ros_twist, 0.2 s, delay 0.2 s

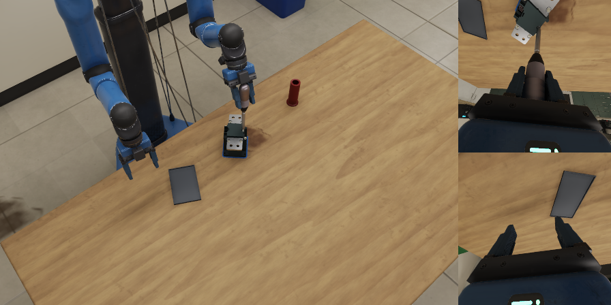R 443 -290 156, 20 -3 -98, 17 98 0, 80. L 503 91 256, 46 -11 -88, 27 96 1, 39. Base. Camera 1242 -577 1359, -45 37 -81, 64 77 -1

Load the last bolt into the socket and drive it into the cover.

right_twist: {linear: {x: 0.000, y: 0.000, z: 0.000}, angular: {x: 0.00, y: 0.00, z: 0.00}}
right_gripper: {position: 0.080}
left_twist: {linear: {x: 0.001, y: -0.001, z: -0.003}, angular: {x: 0.00, y: 0.00, z: 0.00}}
left_gripper: {position: 0.001}
cmd_vel: {linear: {x: 0.000, y: 0.000}, angular: {z: 0.00}}
